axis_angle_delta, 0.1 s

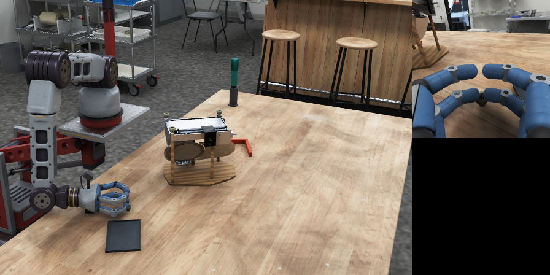R 658 -381 44, 87 50 -6, 50 -87 -2, 5, tips 18 -12 130, 18 10 130, -18 10 130, -18 -10 130. Base. Camera 1390 -1491 825, -36 84 -40, 91 41 2

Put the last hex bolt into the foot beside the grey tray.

gripper: 2.8; thumb: 0.0 -1.0 0.1; index: 0.0 1.1 0.1; middle: 0.0 1.1 0.1; ring: 0.0 -1.1 0.1
base: 0.0 0.0 0.0
